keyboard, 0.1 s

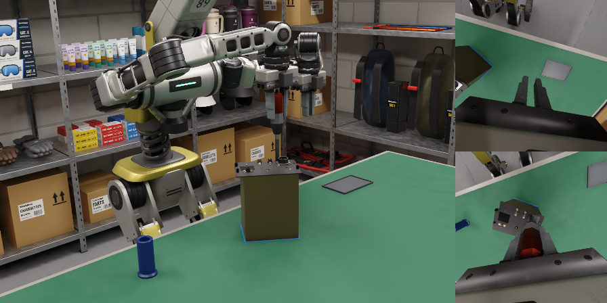R 120 337 1411, 0 100 0, 80 0 60, 33. L 233 387 1628, 0 100 0, 75 0 66, 13. Base. Camera 1420, -1 30 95, 100 4 0

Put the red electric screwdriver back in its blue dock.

R> a1 r6 x10
